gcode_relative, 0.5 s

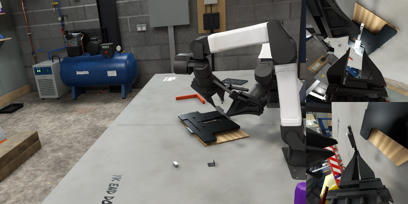R 276 141 109, 59 58 -56, -22 -55 -81, 3. L 313 151 160, -11 -60 -79, 75 47 -46, 37. Camera 276 1222 540, 25 -91 -32, -97 -23 -10

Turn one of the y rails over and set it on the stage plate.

T1 G91 G1 X-2.7 Y-1.5 Z0.5 A-5.2 B-4.2 C3.3 S0.0
T2 G91 G1 X-0.9 Y-8.6 Z-10.8 A-0.1 B-0.1 C-0.3 S37.4
